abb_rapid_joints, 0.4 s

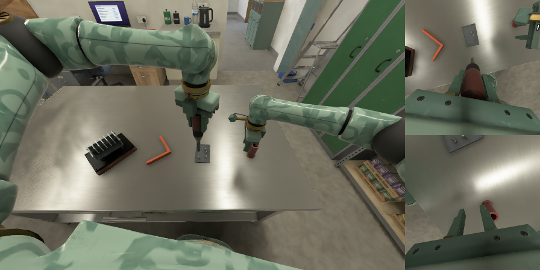R joints 88 24 -101 83 110 -89 -3, 514 -119 140, 0 0 -100, 100 0 0, 34. L joints 111 27 -98 106 134 -103 90, 430 77 317, 0 1 -100, -34 -94 -1, 37. Torso joints 354. Base. Head 10 50. Camera 136 8 626, 63 11 -76, 17 -98 0
T_ROB_R: MoveAbsJ [87.9,24.0,-100.9,82.9,110.4,-89.5,-2.9], vmax, fine, tool0;
T_ROB_R: g_MoveTo 33.6;
T_ROB_L: MoveAbsJ [110.8,26.5,-98.1,106.2,134.1,-102.9,90.3], vmax, fine, tool0;
T_ROB_L: g_MoveTo 37.1;
Set_torso [354.0];
Set_base [0.0,0.0,0.0];
Set_head [9.9,49.9];

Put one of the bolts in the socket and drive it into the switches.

T_ROB_R: MoveAbsJ [87.9,24.2,-100.8,83.1,110.3,-89.4,-2.9], vmax, fine, tool0;
T_ROB_L: MoveAbsJ [111.1,26.4,-98.1,106.1,134.4,-103.0,90.4], vmax, fine, tool0;
T_ROB_L: g_MoveTo 27.0;
Set_base [0.6,71.9,4.4];
